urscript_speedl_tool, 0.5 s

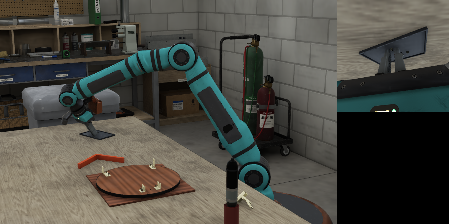R -363 624 2257, 40 86 31, -61 0 79, 10. Camera 644, 0 23 97, 100 2 0

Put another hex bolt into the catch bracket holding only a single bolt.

speedl(in_tool([-0.013, -0.002, -0.031, 0.01, -0.33, 0.02]), a=5)
rq_move(232)
